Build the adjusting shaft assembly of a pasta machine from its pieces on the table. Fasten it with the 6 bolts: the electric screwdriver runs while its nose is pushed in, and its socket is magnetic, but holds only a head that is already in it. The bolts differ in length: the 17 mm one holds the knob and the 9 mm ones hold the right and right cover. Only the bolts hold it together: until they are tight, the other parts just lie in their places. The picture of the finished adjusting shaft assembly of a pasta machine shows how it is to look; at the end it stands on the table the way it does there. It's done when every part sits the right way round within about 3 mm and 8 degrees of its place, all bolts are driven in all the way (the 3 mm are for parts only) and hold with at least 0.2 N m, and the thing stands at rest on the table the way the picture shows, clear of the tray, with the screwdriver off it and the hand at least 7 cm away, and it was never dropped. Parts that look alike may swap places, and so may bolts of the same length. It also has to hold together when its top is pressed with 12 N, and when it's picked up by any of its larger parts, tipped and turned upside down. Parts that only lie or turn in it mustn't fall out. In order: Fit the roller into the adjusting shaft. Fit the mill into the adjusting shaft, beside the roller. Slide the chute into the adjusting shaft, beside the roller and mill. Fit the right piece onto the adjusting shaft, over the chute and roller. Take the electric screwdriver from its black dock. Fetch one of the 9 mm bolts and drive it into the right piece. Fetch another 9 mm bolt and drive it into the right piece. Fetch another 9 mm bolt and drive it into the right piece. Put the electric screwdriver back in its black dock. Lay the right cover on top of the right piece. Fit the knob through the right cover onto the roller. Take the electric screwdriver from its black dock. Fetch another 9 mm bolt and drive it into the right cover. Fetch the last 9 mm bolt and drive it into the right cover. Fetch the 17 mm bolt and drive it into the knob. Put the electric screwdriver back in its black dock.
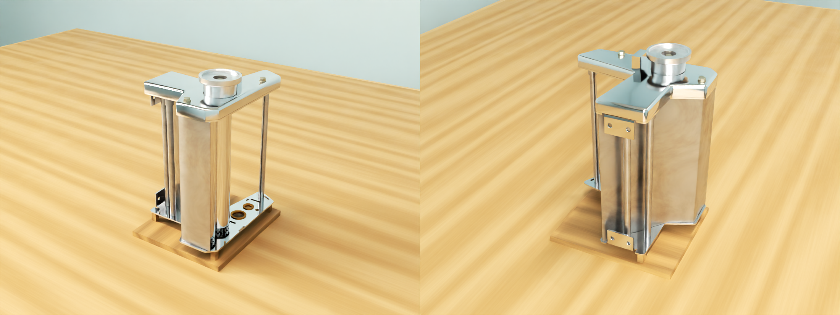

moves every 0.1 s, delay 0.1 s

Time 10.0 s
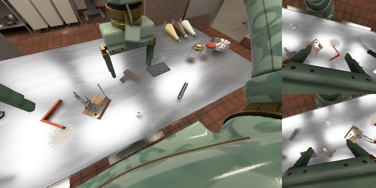C557 R493554305501600500409501458110e563504324 L427547262500600499409500458110e373516222 E475558

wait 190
R501496499 L501496499e501494497
R501488498 L501488498e503482493
R501479498501500501500 L501479497501500500500e504472489
R501475498 L501475498e505468488
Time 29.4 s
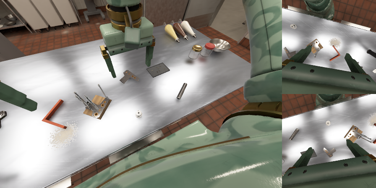C558 R493555306501600500409501458110e563503323 L427548263500600499409500458110e373515221 E475558

R500473500e502474491 L500473500e506466490
R499475501e501473491 L500475501e506469492
R500479500 L500479501e505474494
R500489500500500499500 L500489500500500500500
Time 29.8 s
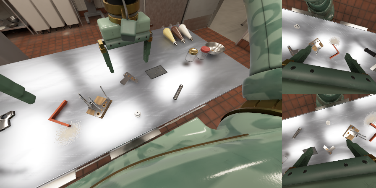C557 R491554310500600501409500458110e562502324 L425546267500600499410500457110e373512221 E475558

R500497501
R499501502499500500500
R500499500
hold
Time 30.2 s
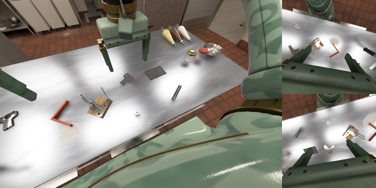C557 R490554312501600500409501458110e561502325 L424547269500600499409500457110e373511222 E475558

hold
hold
hold
hold
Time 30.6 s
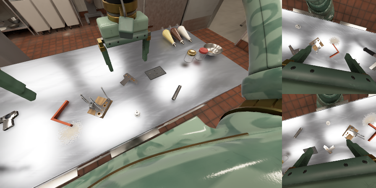C557 R490554312500600500409500458110e561502325 L424546269500600499410500457110e373511222 E475558

hold
hold
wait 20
R501500501501501500496 L499500500500500500496
R506501508502504501500 L492501504501496501500
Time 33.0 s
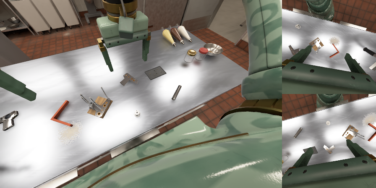C557 R490554312500600500409500458110e561502325 L424546269500600499410500457110e373511222 E475558

R512501518504508502492 L483503509503492502490
R519502528505512503500 L474505513506488502500
R524503535507515504493 L467507516508485502492
R526504539507517505500 L465508517509483503500
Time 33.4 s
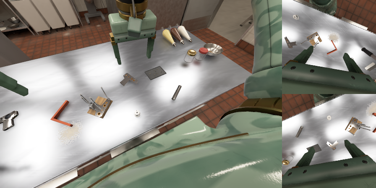C557 R496555321497600506404499471091e568503324 L416548273498600505416501446090e372513219 E475558

R527504539507518505493 L465509517509482503493
R527504540507518506500 L464509518509482502500
R525502539507517506492 L464508518510483501493
R525502540507517506500 L465507518510483501500
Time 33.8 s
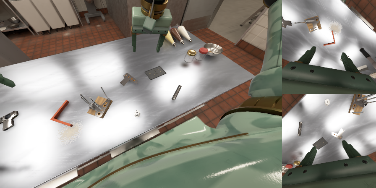C557 R507557338492598517400493496076e582508322 L401552281493598516433507427076e370518213 E475558

R526503541507517507493 L465507519510483500492
R526503542507517508500 L465508519510484500500
R525503541506516508493 L465508519511484500493
R525503540506516509500 L465508519511483499500
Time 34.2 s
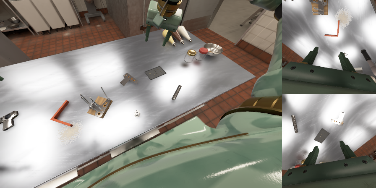C557 R518558355487595529404481519062e593513319 L386556289488595527452519414061e368522209 E475558

R526503539506516509492 L465508518511484498493
R527503539505516510500e517511491 L464508518511484498500
R526503538505516510496 L464508518512484498495e499507496
R522503533505514509500 L469506516511487498500
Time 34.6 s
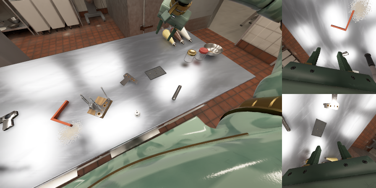C557 R529559372482590539414467539050e601519315 L371559297483591538474533409049e368527208 E475558

R517502525504510507500 L477502512509490498500
R510500514502506505500 L487501507505494499500
R504499505501502502500
R501499500
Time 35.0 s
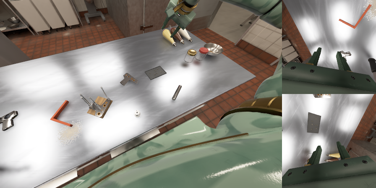C557 R535560381480587545423457548050e605522313 L363561302480587544487542410049e367528207 E475558

hold
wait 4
L500499499
E512494
E538482
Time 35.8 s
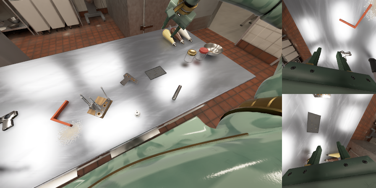C557 R536560381480587545423457548050e605522313 L363561302480587544486543411049e367528207 E475558

E569468
E588460
E586461
E561472
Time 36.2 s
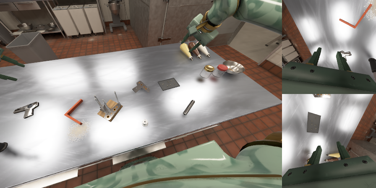C551 R568562367490587549435457563050e621524286 L382563328490587548467543416049e366530235 E488552

hold
hold
hold
hold
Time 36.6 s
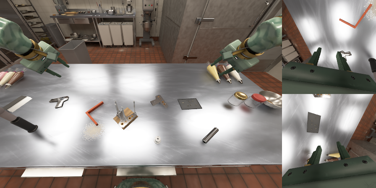C546 R595564349500587550450457575050e630526259 L405565349500587549451543424049e370533261 E500546

hold
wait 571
B500499500
B500492500
B500479500
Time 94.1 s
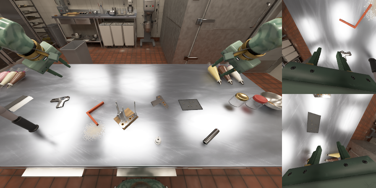C546 R596564348501587549450457576050e630526258 L406565349501587549450543425049e370533262 E500546

B500467500
B500458500
B500456500
B500461500
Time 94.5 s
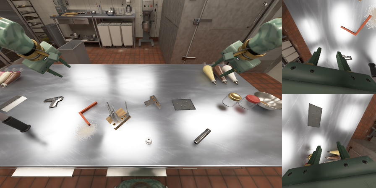C546 R596564348501587549450457576050e627526258 L406565349501587549450543425049e367533262 E500546

B500471500
B500485500
hold
hold
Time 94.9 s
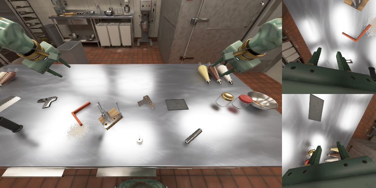C546 R595564349500587550450457575050e629526258 L406565349500587549450542424049e369533262 E500546

hold
hold
hold
hold
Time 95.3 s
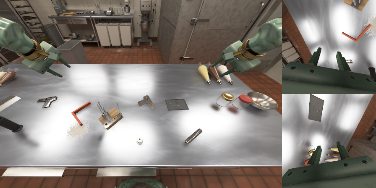C546 R596564348501587549450457576050e630526258 L406565349501587549450542425049e370533262 E500546

hold
hold
hold
hold
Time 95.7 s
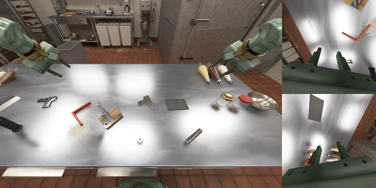C546 R596564348501587549450457576050e630526258 L406565349501587549450543425049e370533262 E500546

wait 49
R499502497499500500500
R497511490496499502500
R494521482493499503503
R492530474490498504500
